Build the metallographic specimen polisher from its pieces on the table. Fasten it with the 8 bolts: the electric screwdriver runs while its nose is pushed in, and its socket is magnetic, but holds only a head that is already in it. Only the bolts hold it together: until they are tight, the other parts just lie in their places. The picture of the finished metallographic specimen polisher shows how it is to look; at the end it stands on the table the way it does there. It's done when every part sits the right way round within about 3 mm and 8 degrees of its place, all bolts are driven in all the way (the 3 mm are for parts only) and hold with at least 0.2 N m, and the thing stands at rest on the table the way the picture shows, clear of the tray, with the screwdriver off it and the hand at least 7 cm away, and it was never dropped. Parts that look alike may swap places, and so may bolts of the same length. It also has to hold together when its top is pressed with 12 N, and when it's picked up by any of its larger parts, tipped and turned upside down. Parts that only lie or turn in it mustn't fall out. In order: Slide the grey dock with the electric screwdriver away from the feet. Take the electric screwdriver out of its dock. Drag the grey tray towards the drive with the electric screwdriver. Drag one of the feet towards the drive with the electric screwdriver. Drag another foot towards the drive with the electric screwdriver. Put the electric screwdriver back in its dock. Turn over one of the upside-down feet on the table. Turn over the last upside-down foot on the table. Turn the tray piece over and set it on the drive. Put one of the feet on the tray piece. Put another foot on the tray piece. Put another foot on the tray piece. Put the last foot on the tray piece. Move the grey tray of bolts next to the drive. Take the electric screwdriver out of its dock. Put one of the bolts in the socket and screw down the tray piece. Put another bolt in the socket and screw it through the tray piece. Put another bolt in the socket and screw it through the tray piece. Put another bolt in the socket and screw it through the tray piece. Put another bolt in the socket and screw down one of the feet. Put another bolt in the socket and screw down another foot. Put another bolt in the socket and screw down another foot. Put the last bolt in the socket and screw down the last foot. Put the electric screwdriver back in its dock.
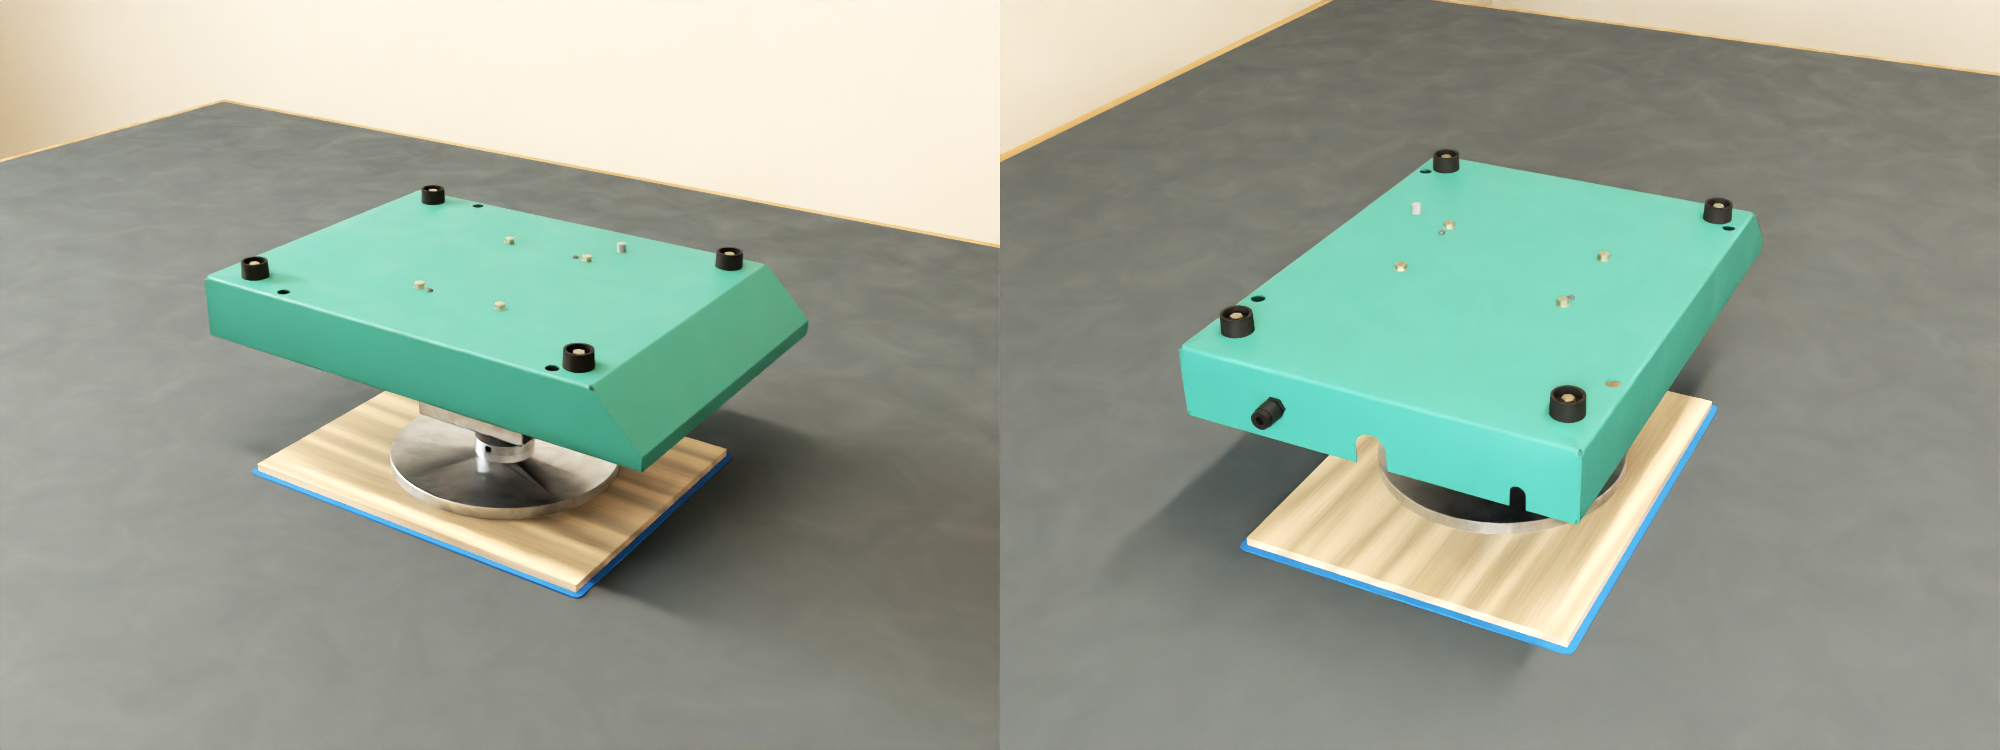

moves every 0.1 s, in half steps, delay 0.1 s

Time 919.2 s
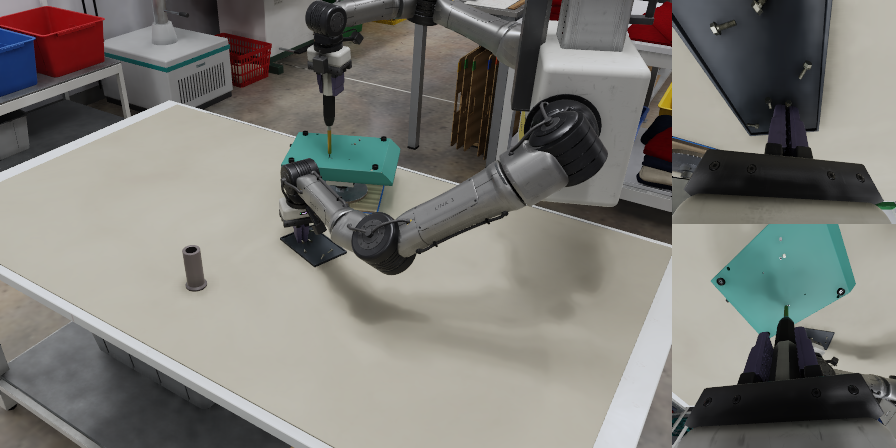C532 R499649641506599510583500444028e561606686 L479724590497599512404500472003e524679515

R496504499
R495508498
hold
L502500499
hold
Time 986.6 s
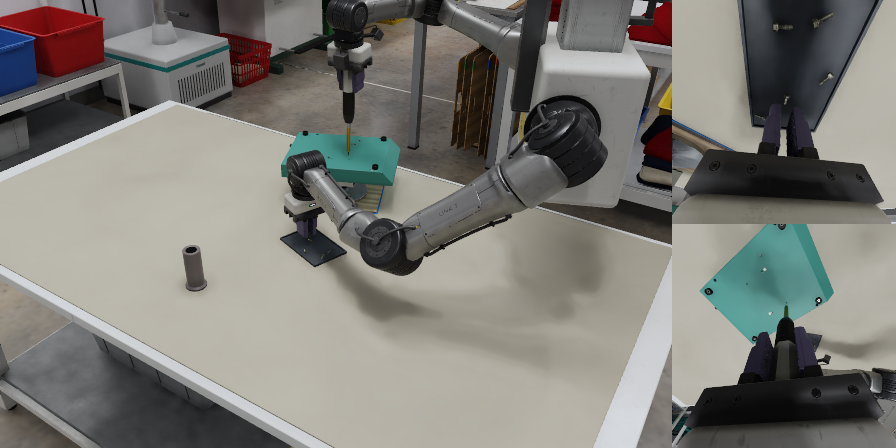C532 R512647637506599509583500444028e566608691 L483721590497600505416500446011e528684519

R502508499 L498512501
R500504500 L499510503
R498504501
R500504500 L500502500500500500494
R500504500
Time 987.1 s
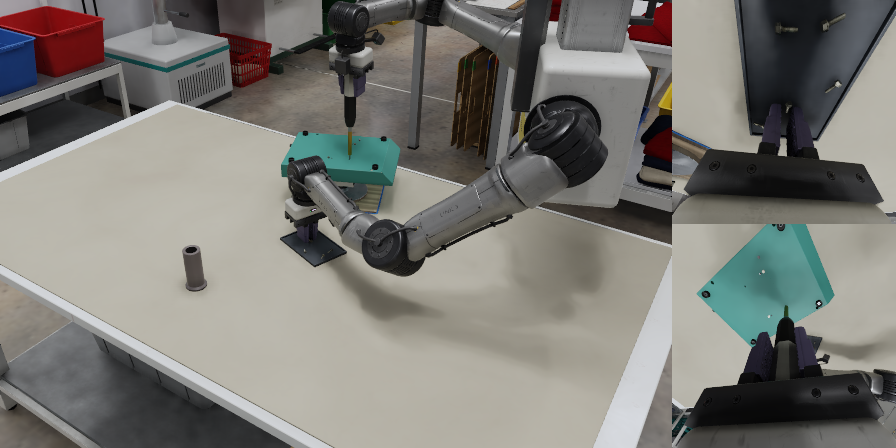C532 R513649638506599509583500444028e567608692 L483725591497600505417500445011e529685520

hold
R500504500
R500506500
hold
hold
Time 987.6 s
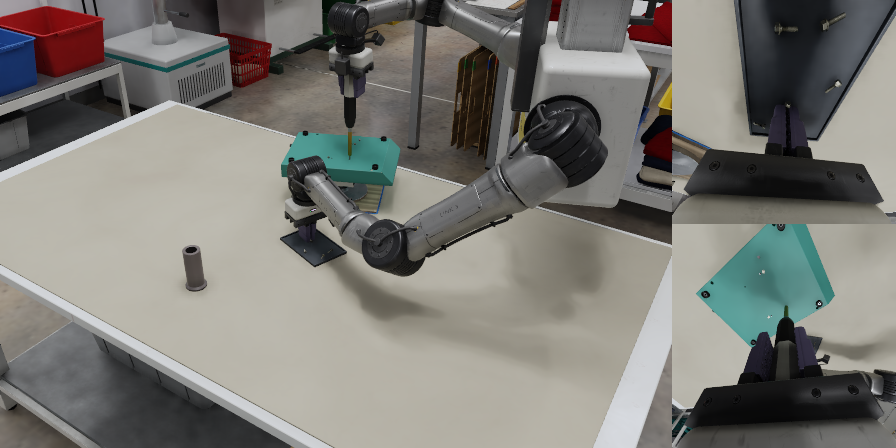C532 R513650638506599509583500444028e566608692 L483725591497600505417500445002e529685520

hold
hold
R500498500
hold
hold
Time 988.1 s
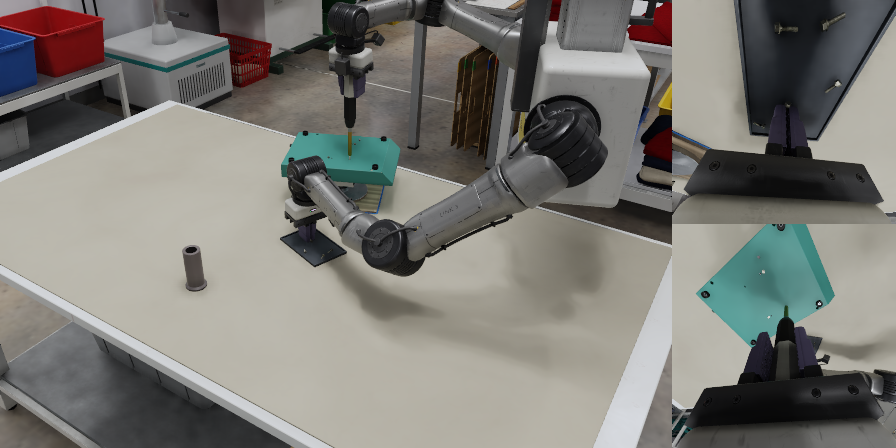C532 R512649638507599509583500444028e567608692 L483725591497600505417500445002e529685520

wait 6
R500502500
R498506501
R498510501 L500502500
hold
hold
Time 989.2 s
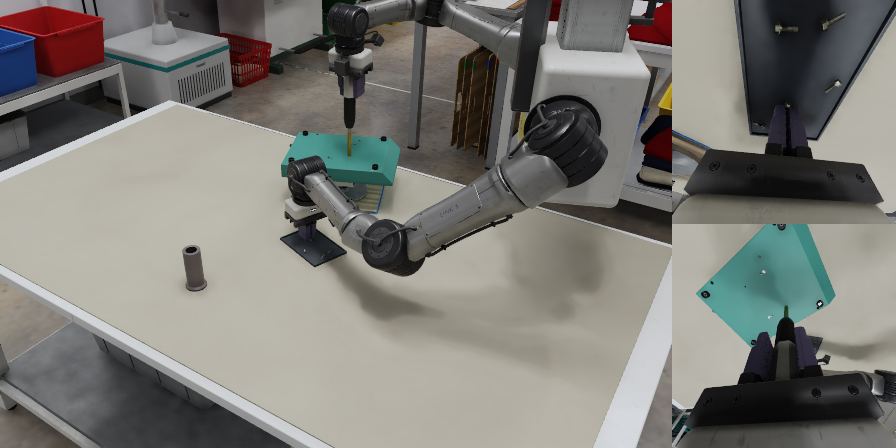C532 R512651638506599509583500444028e566609692 L483725591497600505417500445002e529685520

hold
hold
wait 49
R500502500
R498506501
R498506501
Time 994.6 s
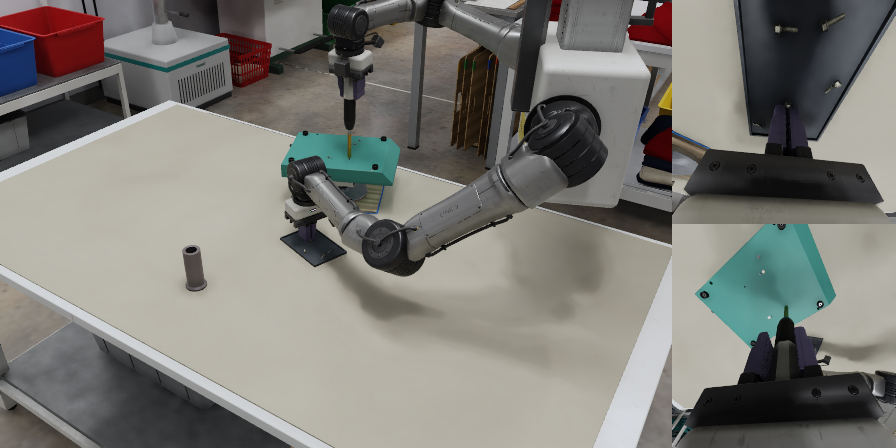C532 R512651638506599509583500444028e566609692 L483725591497600505417500445002e529685520

R500508500500500500500
R500512500
R502512499
R501510497
hold
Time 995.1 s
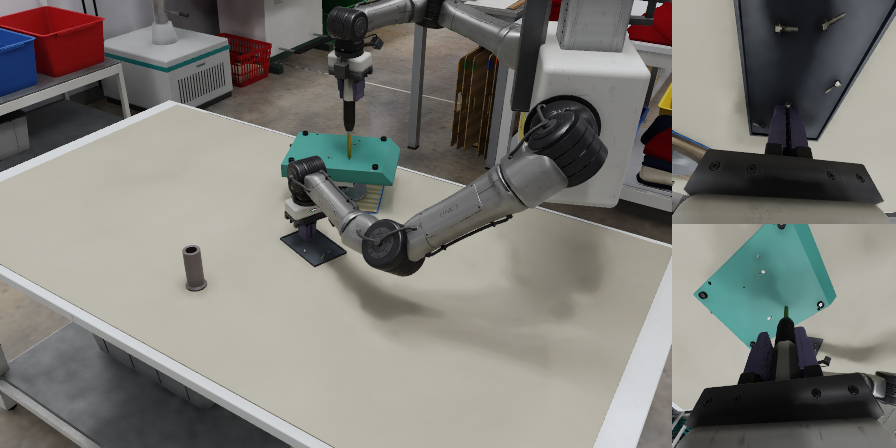C532 R512652638507599509583499444028e566610692 L483725591497600505417500445002e529685520

R500510500
hold
hold
hold
hold
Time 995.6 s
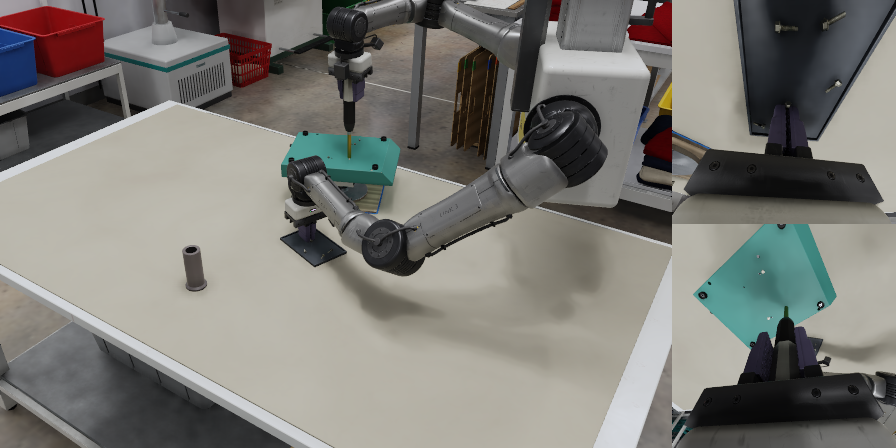C532 R512652638507599509583499444028e566610692 L483725591497600505417500445002e529685520

hold
hold
hold
hold
hold
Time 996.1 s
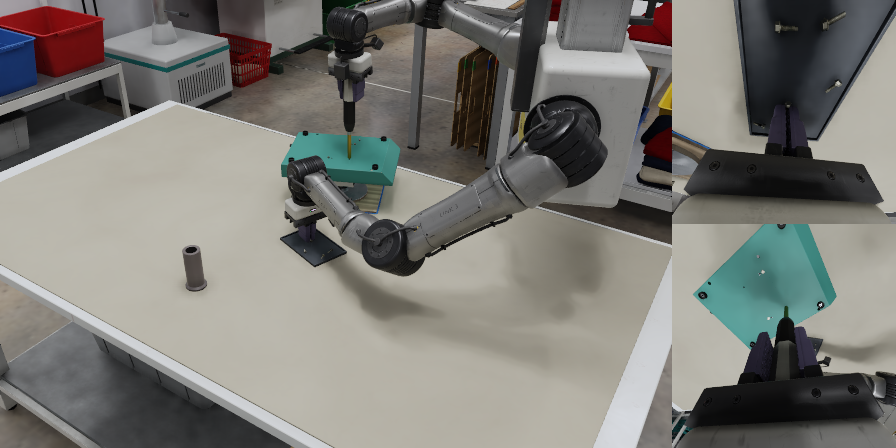C532 R512652638507599509583499444028e566610692 L483725591497600505417500445002e529685520

hold
hold
hold
hold
hold
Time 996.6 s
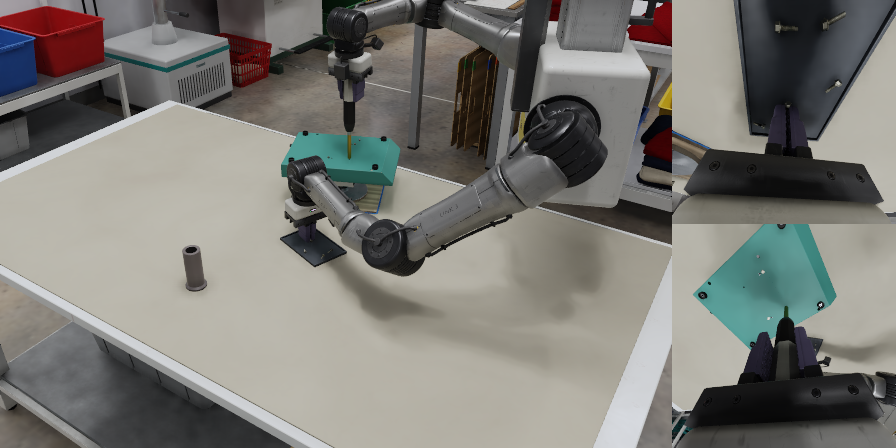C532 R512652638507599509583499444028e566610692 L483725591497600505417500445002e529685520

hold
hold
hold
hold
hold
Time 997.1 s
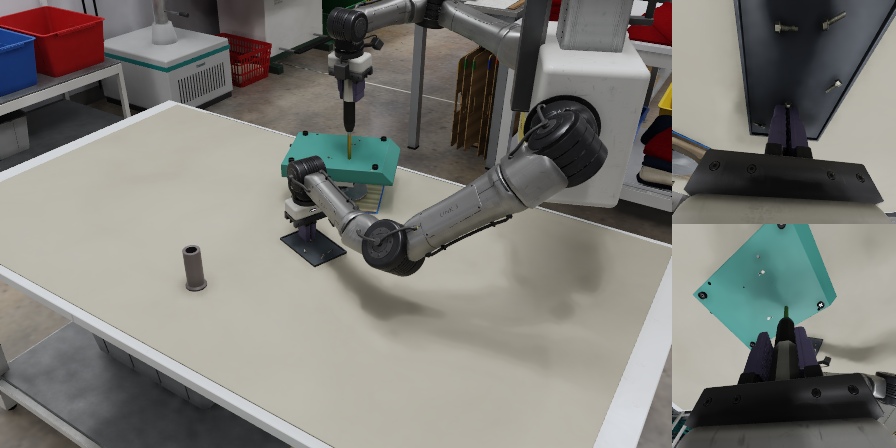C532 R512652638507599509583499444028e566610692 L483725591497600505417500445002e529685520

hold
hold
hold
hold
hold
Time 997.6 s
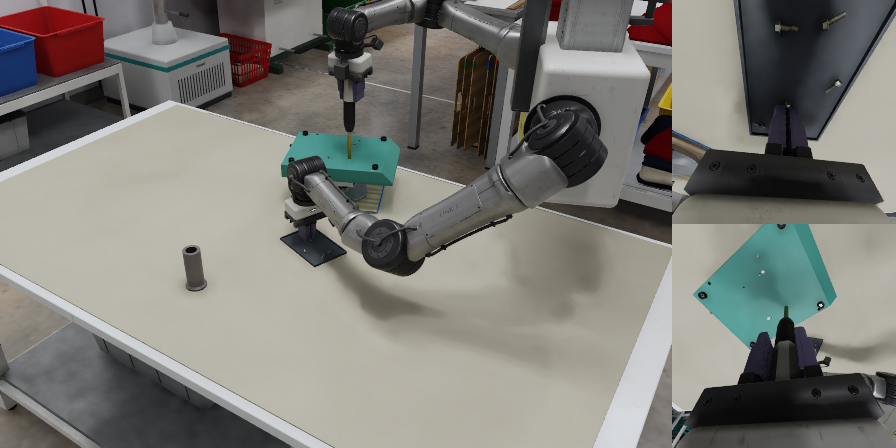C532 R512652638507599509583499444028e566610692 L483725591497600505417500445002e529685520

hold
hold
hold
L500500500
L500490500
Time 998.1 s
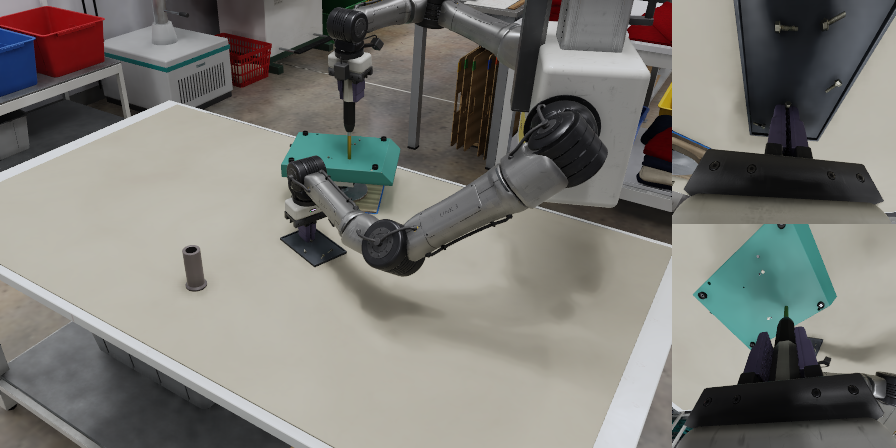C532 R512653638507599509583499444028e566610692 L483725591497600505417500445002e529685520

R502508499 L498476501
L501458502500506500500
L503450503500516500500
L507458502500528500500
L508472499498538501500
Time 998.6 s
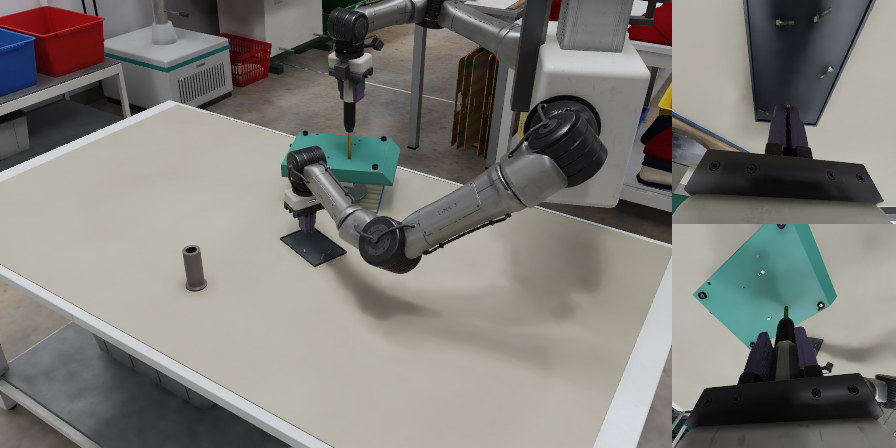C532 R512653638507599509583500444028e566610692 L483717591497600506414500449002e527683520

R501508497 L510482499498554501500
L512482498496568501500
R500508500 L513478495496580506500
L513476494495588510500
L514474491493590515500
